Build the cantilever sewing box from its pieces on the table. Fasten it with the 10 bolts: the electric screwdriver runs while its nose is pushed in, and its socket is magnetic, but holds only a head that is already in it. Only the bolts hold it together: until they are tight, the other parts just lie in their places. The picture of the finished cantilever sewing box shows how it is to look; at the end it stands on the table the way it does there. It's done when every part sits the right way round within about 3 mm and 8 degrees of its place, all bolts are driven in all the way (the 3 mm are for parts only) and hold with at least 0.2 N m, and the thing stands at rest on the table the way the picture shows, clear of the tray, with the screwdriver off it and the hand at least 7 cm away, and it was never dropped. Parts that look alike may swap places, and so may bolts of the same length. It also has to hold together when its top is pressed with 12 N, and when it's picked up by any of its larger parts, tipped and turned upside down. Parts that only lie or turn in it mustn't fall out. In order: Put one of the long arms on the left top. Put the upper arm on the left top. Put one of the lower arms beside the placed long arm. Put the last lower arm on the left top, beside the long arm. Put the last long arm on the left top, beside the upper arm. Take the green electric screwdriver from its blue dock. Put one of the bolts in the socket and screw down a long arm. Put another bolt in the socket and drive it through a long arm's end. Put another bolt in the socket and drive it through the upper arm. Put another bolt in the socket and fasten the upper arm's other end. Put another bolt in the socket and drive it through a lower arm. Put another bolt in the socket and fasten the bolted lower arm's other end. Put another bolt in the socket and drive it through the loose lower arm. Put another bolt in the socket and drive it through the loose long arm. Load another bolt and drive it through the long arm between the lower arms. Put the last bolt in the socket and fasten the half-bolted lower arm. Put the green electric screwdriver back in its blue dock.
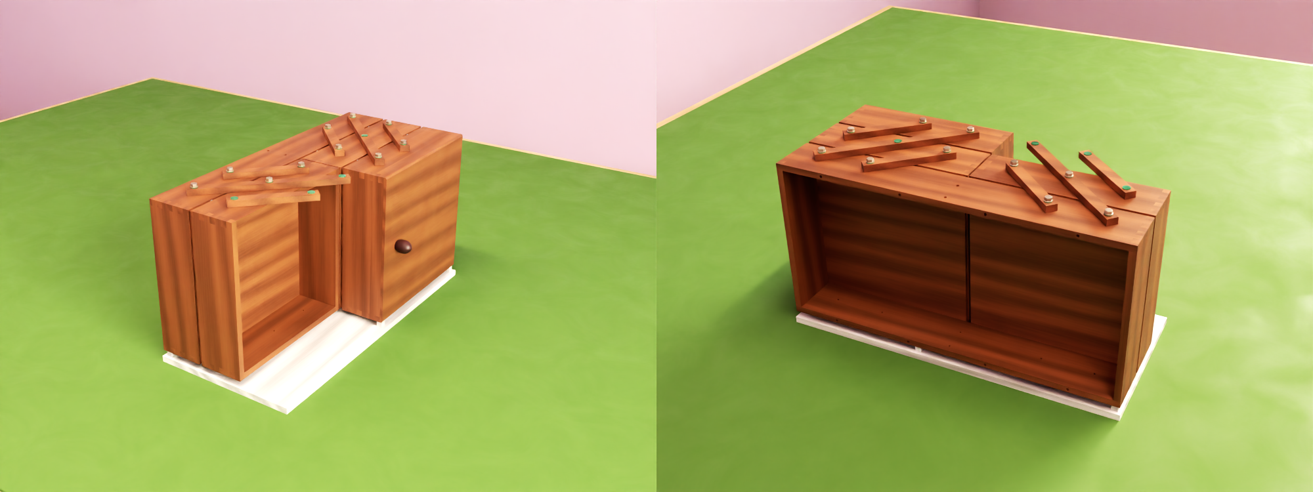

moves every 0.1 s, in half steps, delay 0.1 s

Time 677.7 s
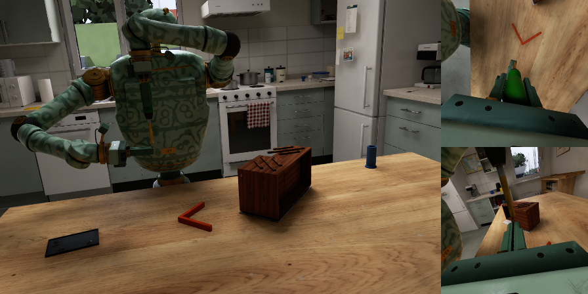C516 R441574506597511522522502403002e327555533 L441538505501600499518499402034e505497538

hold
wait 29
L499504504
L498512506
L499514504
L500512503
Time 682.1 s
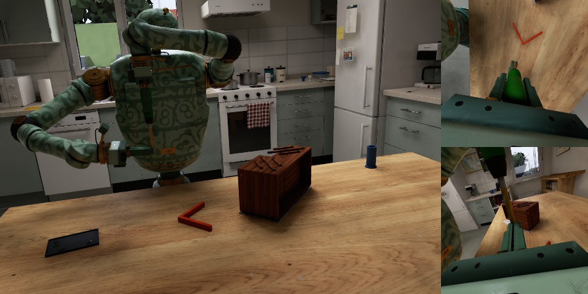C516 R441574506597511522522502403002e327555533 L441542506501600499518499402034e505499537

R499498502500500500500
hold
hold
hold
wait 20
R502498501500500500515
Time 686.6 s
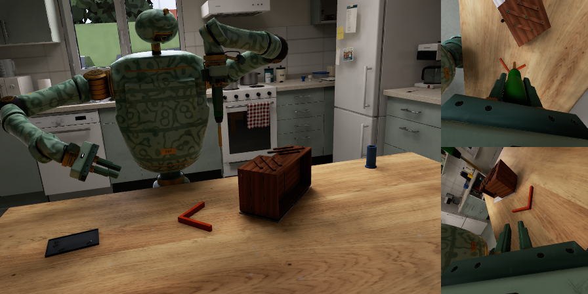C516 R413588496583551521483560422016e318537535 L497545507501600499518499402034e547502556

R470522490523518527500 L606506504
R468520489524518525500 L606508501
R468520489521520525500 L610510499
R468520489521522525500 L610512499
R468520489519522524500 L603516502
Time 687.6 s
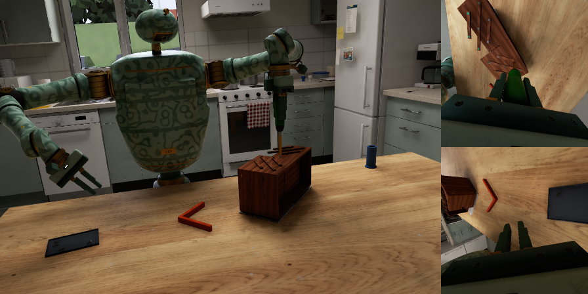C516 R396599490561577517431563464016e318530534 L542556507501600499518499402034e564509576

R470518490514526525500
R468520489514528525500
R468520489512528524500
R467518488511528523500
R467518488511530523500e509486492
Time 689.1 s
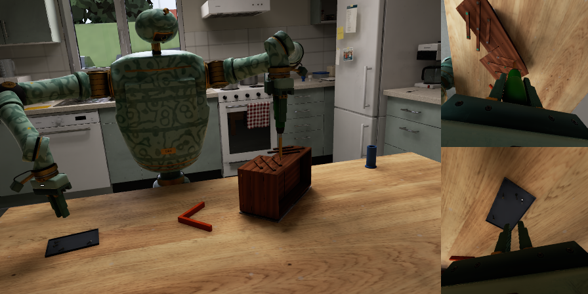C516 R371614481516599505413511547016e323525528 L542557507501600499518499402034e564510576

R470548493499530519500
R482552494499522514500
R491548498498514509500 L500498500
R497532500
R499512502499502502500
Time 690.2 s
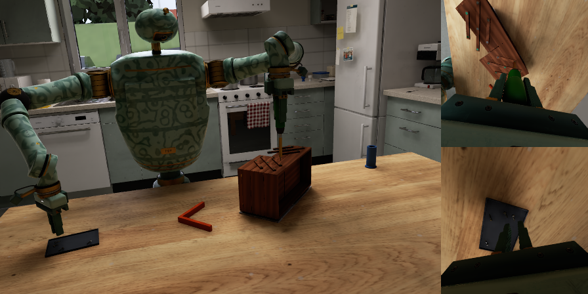C516 R366626479503600502423501564016e328529524 L542557507501600499518499402034e564510576

hold
hold
hold
hold
hold
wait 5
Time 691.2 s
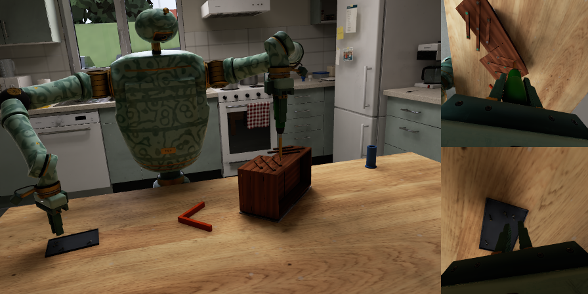C516 R366626479503600502423501564016e328529524 L542557507501600499518499402034e564510576

hold
hold
hold
hold
hold
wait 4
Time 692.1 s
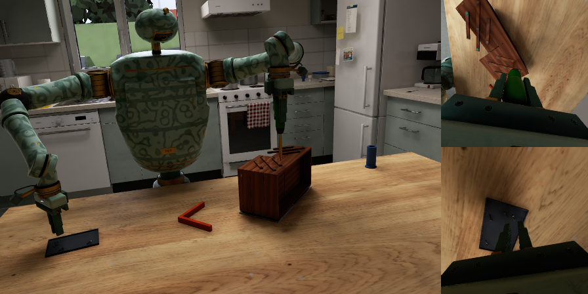C516 R366626479503600502423501564016e328529524 L542557507501600499518499402034e564510576

hold
hold
hold
hold
hold
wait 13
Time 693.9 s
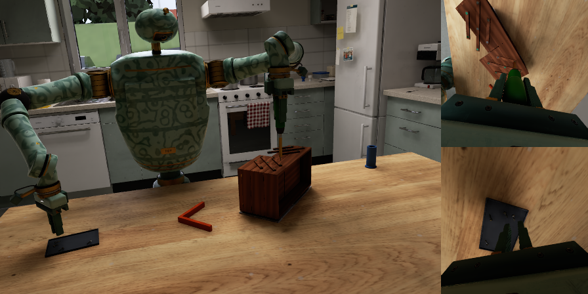C516 R366626479503600502423501564016e328529524 L542557507501600499518499402034e564510576

hold
hold
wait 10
R500500500500500500493
R500510500 L499500502
R499524502500502500500 L497506500
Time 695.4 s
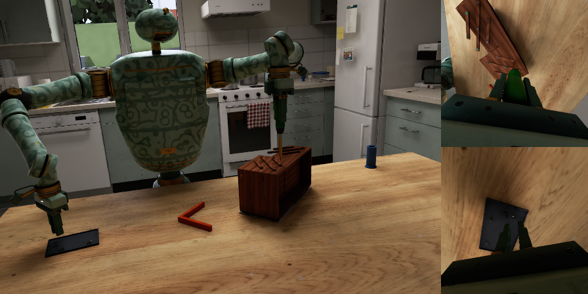C516 R366627479503600502423501564016e328529524 L542557507501600499518499402034e564510576

R499530502 L497508498
R498528499 L498506499
R500520497 L500502500
R500514500 L499500502
R502506501
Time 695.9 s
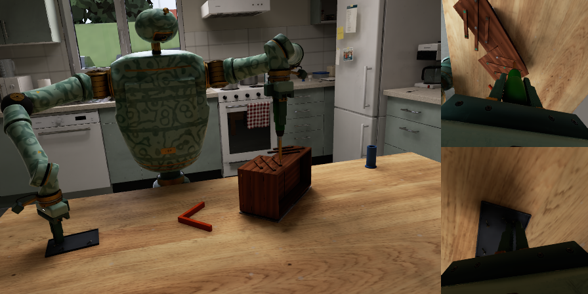C516 R366633479503600502424501565007e331533523 L542559507501600499518499402034e564511576

L499498502
R499502502500502500493
hold
R499502502500500500500 L499500502
hold
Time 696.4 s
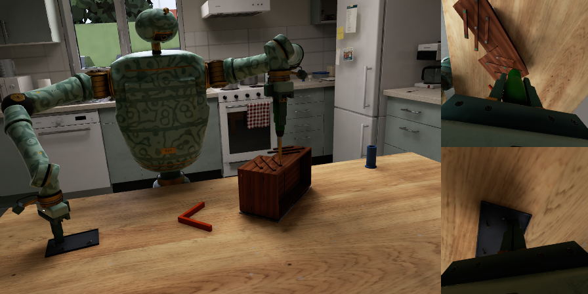C516 R366634479503600502424501565002e331534523 L542559507501600499518499402034e564511576

L499500502
L500500500
L500502500
hold
hold
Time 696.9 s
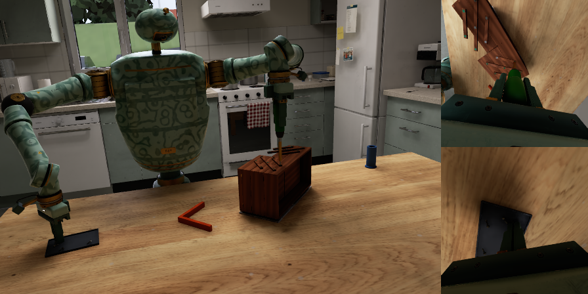C516 R366634479503600502424501565002e331534523 L542560507501600499518499402034e564512576

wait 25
R499494502500498500500 L499500502
R502472501501494496500 L499502502
R508450503502486491500 L499506502
R517444507501476486500 L500506503
R526452512501470481500 L500508503
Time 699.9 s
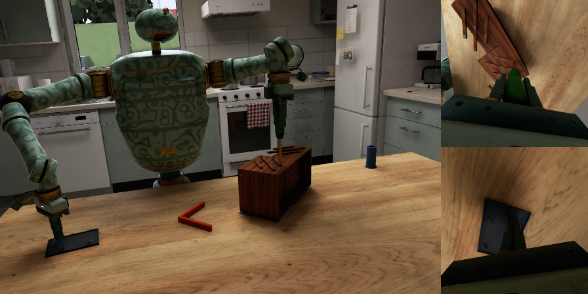C516 R367629479506600502421503561002e328531524 L542561507501600499518499402034e564512576

R530462513503468480500 L499508502
R532470511500468480500 L499510502
R533476512498468479500 L500510500
R535478513497468478500
R534480515497468478500
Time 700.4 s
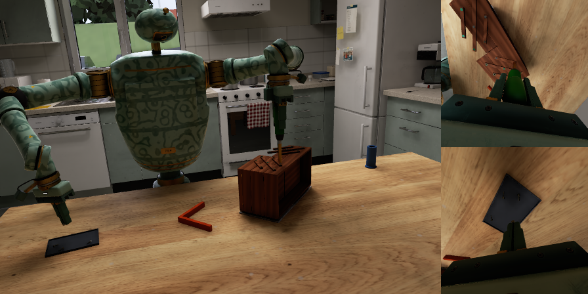C516 R374619482522597506409518537002e324529528 L542562507501600499518498402034e564513576

R533478512497470478500
R533478512494470478500
R532478514492468477500
R534478515492470477500
R534476515492470477500e494498505
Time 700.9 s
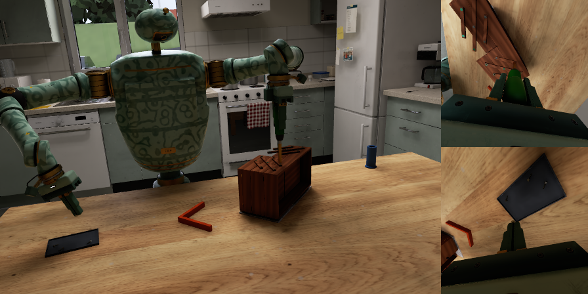C516 R383614485538592511408537509002e321530531 L542562507501600499518499402034e564513576

R532478514489472477500
R532476514488472476500
R532476514488472476500 L499506502
R533476512487472478500
R533478512487474478500
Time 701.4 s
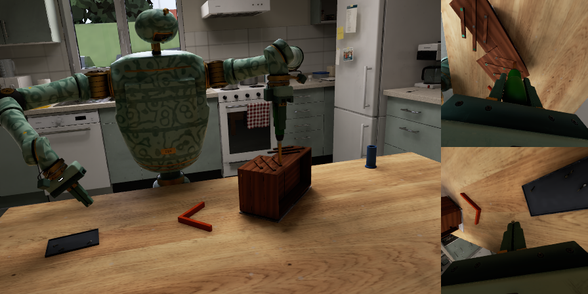C516 R391608489553583514419555481002e319530532 L542562507502600499518498402034e564513576

R533478512485474476500 L502508501
R530478513483474475500
R530476513482476474500
R530476513482476474500
R530476513481478476500 L500508500
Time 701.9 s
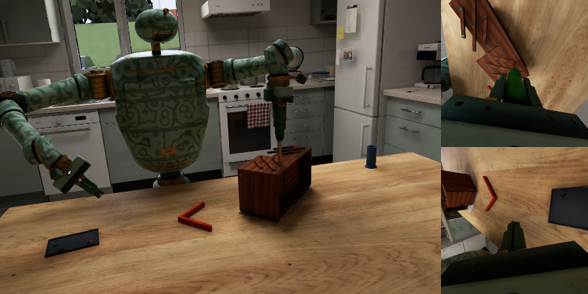C516 R400602492566573517440566455002e318533534 L542563507501600499518498402034e564513576

R530476513481478476500
R532476511481478476500
R532476511479480475500
R533474512477480473500
R532476514477482473500
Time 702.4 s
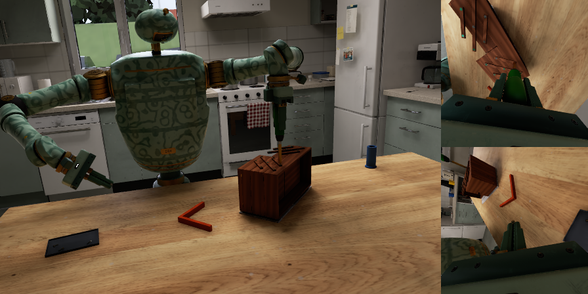C516 R408596495577560520466566434002e318537535 L542563507502600499518499402034e564513576

R531476515477482473500
R529476514476484475500
R530474513476486475500
R530474513475486474500
R530474513475488474500
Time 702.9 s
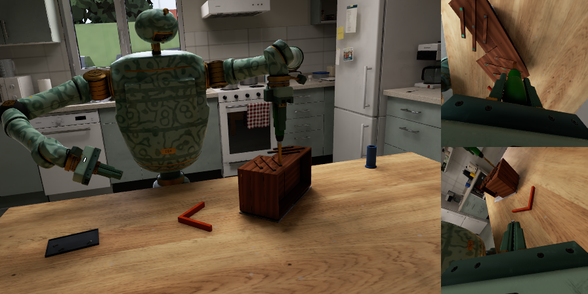C516 R416590498586546522492555417002e318541536 L542563507502600499518499402034e564513576

R530474513475488474500
R530474513475488474500
R530476513473490473500
R532476511473492473500 L500508500
R533474512473494473500e511520498
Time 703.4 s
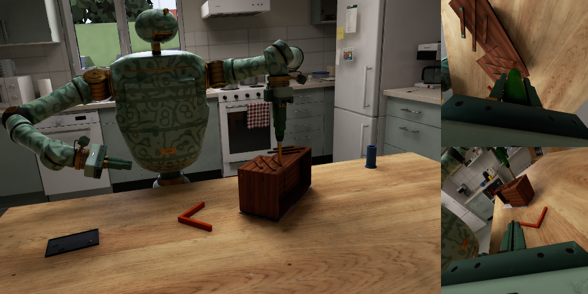C516 R424583501593529523512534407002e320547536 L542563507501600499518499402034e564513576

R540472513472494474500
R550472517473496475500 L499508502
R557472517477496478500
R554476515485498484500
R543486509492500491500
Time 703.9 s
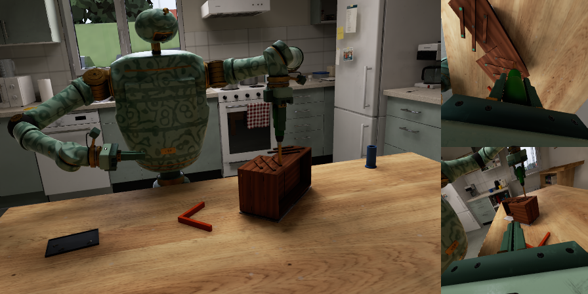C516 R436576505597513522522507403002e324554535 L542563507502600499518498402034e564513576

R522494504
R506498502498500499500
R500498500
hold
hold
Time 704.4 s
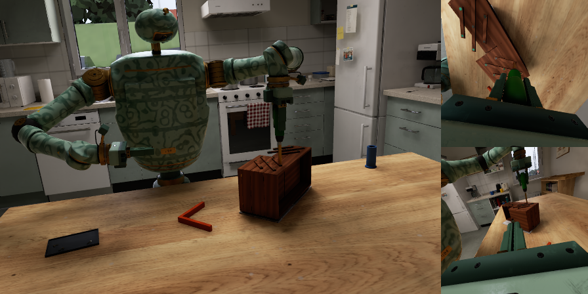C516 R441574506597510522522502402002e327556534 L542563507502600499518498402034e564513576

hold
hold
hold
hold
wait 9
L500494500
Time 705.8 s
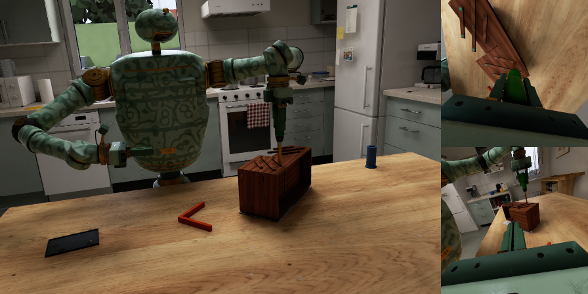C516 R442574506597510522522502402002e327556534 L542563507502600499518498402034e564513576

L500480500
L499464502
L492448501
L462450501
R499500502 L427460498
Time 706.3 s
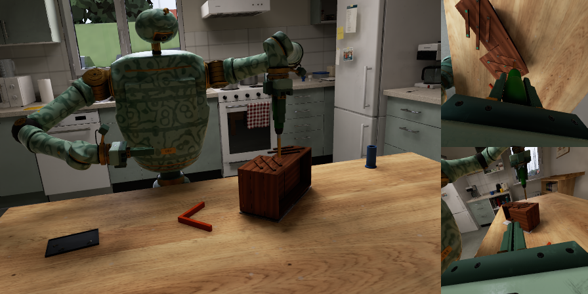C516 R442574506597510522522502402002e327556534 L541556507501600499518498402034e564510576

L404468499
L397474501
L394478501
L394482501
L394482501
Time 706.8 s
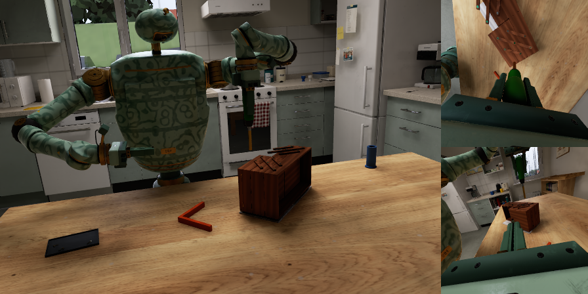C516 R442574506597510522522502402002e327556534 L516549507502600499518498402034e557506567

L394480501
L396478500
L398478499
L398480499
L400480501
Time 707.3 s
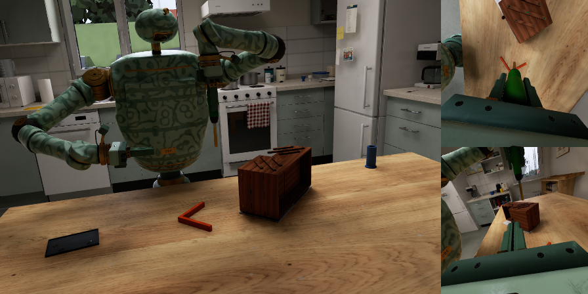C516 R442574506597510522522502402002e327556534 L488544506502600499518499402034e544502554

L400480501
L397480498
L397480498
L398482499e418494466
L401484499
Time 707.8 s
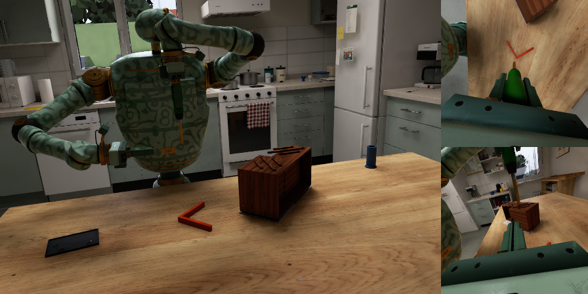C516 R442574506597510522522502402002e327556534 L462540506502600499518499402034e525498543

L404486499
L418490499
L439498502
L469500502
hold
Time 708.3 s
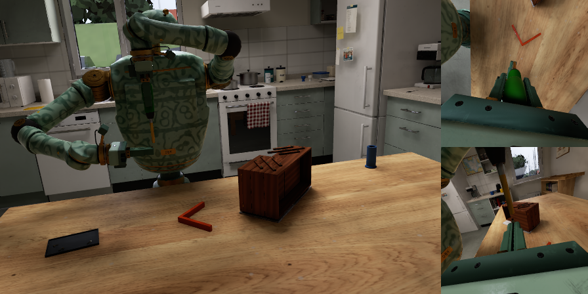C516 R441574506597510522522502402002e327557533 L441538506502600499518499402034e506497538

L500498500
hold
hold
hold
hold
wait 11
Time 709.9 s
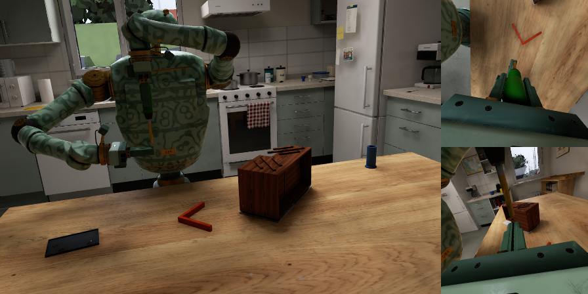C516 R442574506597510522522502402002e327557533 L441538506501600499518499402034e504497538

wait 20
L500498503
L500506503
L499514504
L499514502
L499510502
L500508503
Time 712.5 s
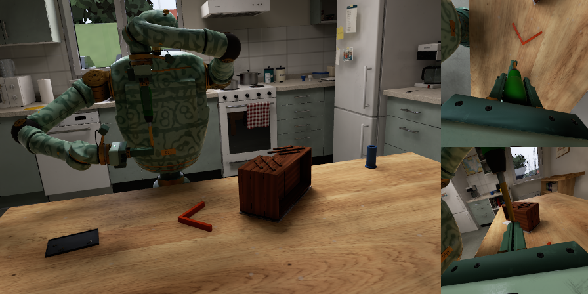C516 R442574506597510522522502402002e327557533 L441541506501600499518499402034e505498537

L502508501
L502510501
L502512501
L500510503
hold
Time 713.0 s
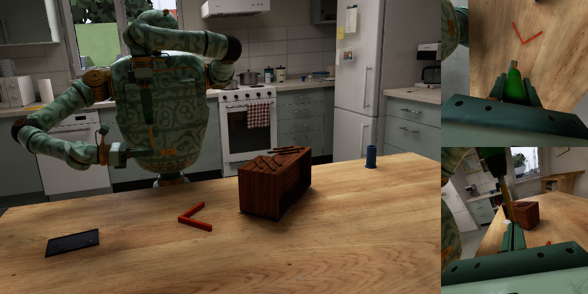C516 R441575506597511522522502402001e327556533 L441543506501600499518499402034e506500537

L499500502
L498494499
L499494502
hold
hold
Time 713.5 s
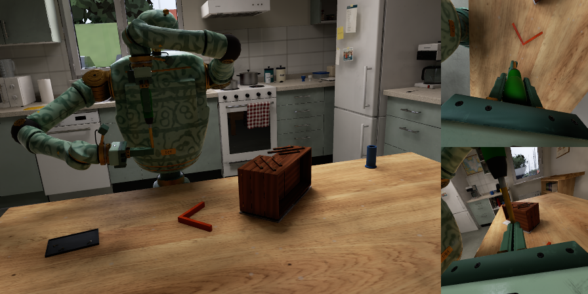C516 R441574506597510522522502402002e327556533 L441542506502600499518499402034e505499537

hold
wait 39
R502498501500500500514
R502498501500500500508
hold
R499500502
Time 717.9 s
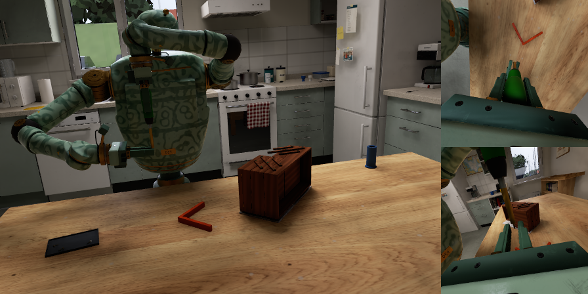C516 R442574506597510522522502402016e327557533 L441542506501600499518499402034e505499537

R497500500
R478500496503500502500
R456500489505500506506 L502496501
R443508483512502514500 L507488500
R444516481522504521500 L520480500
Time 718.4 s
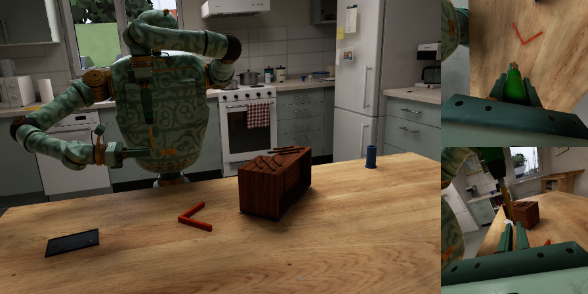C516 R437574505597511522522504403013e325555535 L441542506501600499518499402034e505499537

R456522482527504525500 L549488501
R465522484527506527500e490460497 L579500501
R470522487526506529500 L597508500e583514516
R470520487526508529500e491468498 L601510498
R468522489527510527500 L600512499
